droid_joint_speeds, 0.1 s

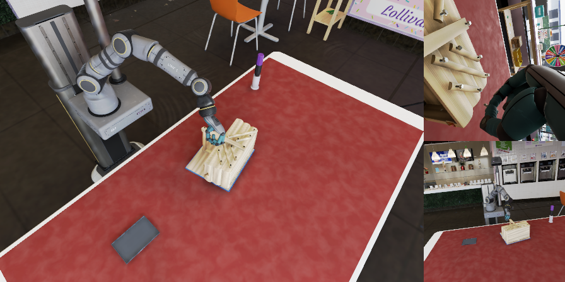R joints -40 42 -28 72 -22 40 20, 629 125 205, 5 -48 -88, 99 12 -1, 0, tips 15 34 90, 16 44 91, 5 37 59. Torso joints 516. Base. Camera 996 -296 946, -41 46 -79, 74 67 1

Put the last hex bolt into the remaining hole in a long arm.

[-0.24, 0.15, 0.02, -0.12, -0.22, -0.07, -0.09, 1.00, 0.000, 0.000, 0.000, 0.000, 0.000, 0.000, 0.000, 0.000, 0.000, 0.000, 0.000, 0.000, 0.00]
